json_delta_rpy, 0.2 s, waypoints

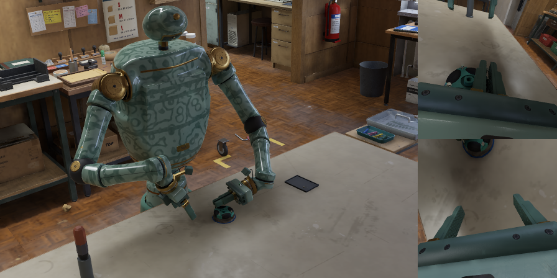R 431 -199 864, 0 42 -91, 100 1 0, 90. L 402 -34 811, -17 -97 -19, -98 18 0, 6. Base. Camera 1682 -1003 1797, -73 54 -41, 61 79 -4

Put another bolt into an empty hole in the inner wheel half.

{"right": {"position": {"x": -0.1, "y": 0.1, "z": 0.0}}, "left": {"position": {"x": 0.4, "y": 0.9, "z": -2.4}, "rotation": {"roll": 0.6, "pitch": -0.2, "yaw": 0.0}}, "base": {"forward": -0.1, "left": -0.1, "turn_left": 0.0}}
